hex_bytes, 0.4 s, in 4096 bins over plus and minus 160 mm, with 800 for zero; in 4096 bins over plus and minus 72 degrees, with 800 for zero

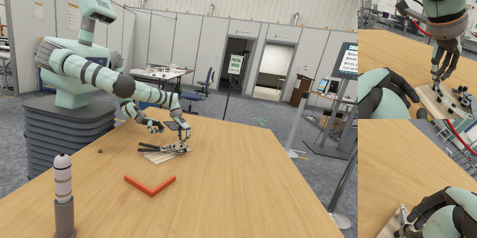R 73 399 937, 0 100 0, 74 0 -67, 11, tips 12 27 104, 20 51 105, 5 51 105. L -49 396 961, 47 50 -72, -84 0 -55, 5, tips 15 -27 90, 15 -52 91, 5 -37 62. Base. Camera 449, 4 30 95, 99 -14 0

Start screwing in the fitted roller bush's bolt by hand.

7EC80A80580180738AD8A80080080080080080080080F7FF802803804800800800F0C800800800800800800800800800800800800
